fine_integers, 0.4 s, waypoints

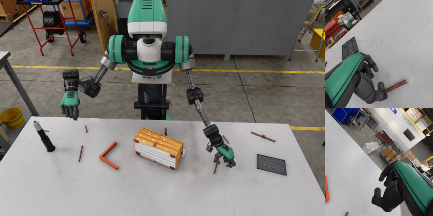R 610 -310 292, 38 0 -93, 89 26 36, 9, tips 17 30 107, 18 64 108, 6 43 75, -10 40 66, -21 39 59. L 664 435 19, 14 -6 -99, -34 -94 1, 17, tips 17 -24 107, 17 -69 108, 7 -44 74, -10 -40 66, -21 -39 60. Base. Camera 1316 150 1053, -72 -4 -69, -5 100 -1
60959,-30984,29225,17111,22369,3321,853,1736,3010,10658,1759,6386,10786,616,4339,7455,-963,4017,6602,-2125,3935,5937,66416,43458,1914,30546,-5405,2244,1734,1741,-2420,10698,1701,-6933,10814,653,-4376,7421,-1005,-4002,6607,-2134,-3893,5963,0,0,0

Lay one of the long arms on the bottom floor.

60988,-31051,29175,16991,22292,3267,781,1706,3083,10594,1798,6382,10746,611,4344,7407,-968,4028,6559,-2086,3947,5908,66222,43030,1705,30468,-5372,2359,1394,1691,-2718,10561,1751,-6573,10654,655,-4374,7370,-1036,-4006,6517,-2082,-3889,5891,0,1,0
